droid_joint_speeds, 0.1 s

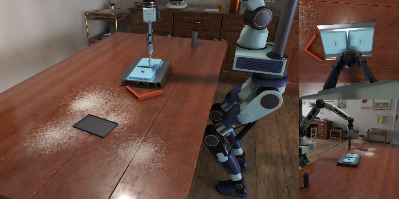R joints -23 30 -7 91 2 60 -1, 525 158 183, 0 -4 -100, 31 -95 3, 36. Torso joints 306. Base. Camera 98 1337 554, 30 -82 -49, -94 -34 0

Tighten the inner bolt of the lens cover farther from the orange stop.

[-0.01, 0.02, 0.00, -0.02, 0.00, 0.03, 0.02, 0.81, 0.000, 0.000, 0.000, 0.00]
